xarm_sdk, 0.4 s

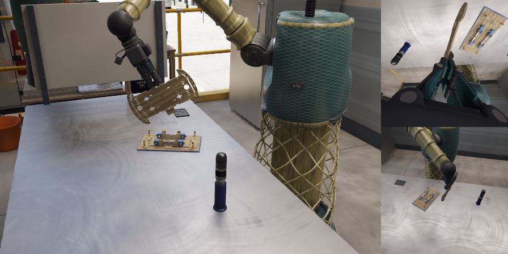R 658 -448 380, -26 36 -90, -91 -39 11, 2. Base. Camera 1777 229 750, -83 -39 -39, -42 91 -1
arm.set_servo_cartesian([657.6, -447.6, 380.4, 172.8, 25.3, -69.7])
arm.set_gripper_position(18)
base.move(0.0, 0.0, 0.0)

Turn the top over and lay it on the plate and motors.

arm.set_servo_cartesian([600.0, -462.1, 342.4, 145.7, 20.9, -75.6])
arm.set_gripper_position(0)
